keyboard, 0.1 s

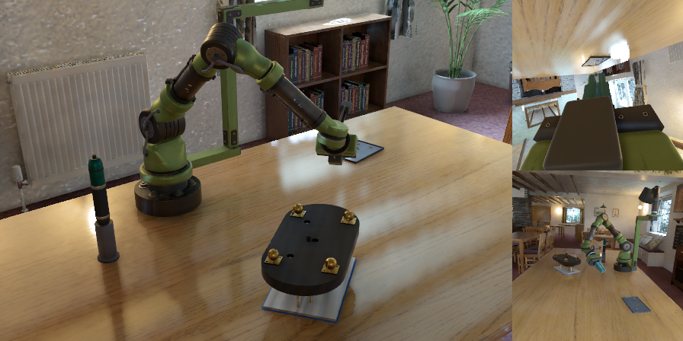R 203 609 1428, 19 57 80, -97 0 24, 6. Camera 718, -1 42 91, 100 2 0

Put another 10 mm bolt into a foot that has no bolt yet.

> a6 r4 s22 x6
